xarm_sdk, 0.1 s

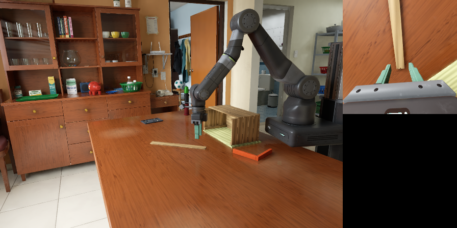R 571 -34 832, 0 0 -100, -42 -91 0, 48. Base. Camera 795 1053 1210, -8 -97 -23, -100 9 -3
arm.set_servo_cartesian([570.5, -33.5, 831.9, -179.9, 0.0, -25.1])
arm.set_gripper_position(372)
base.move(0.0, 0.0, 0.0)

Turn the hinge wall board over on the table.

arm.set_servo_cartesian([570.3, -33.7, 830.2, -180.0, 0.0, -25.1])
arm.set_gripper_position(310)
base.move(-0.1, -0.1, 0.0)
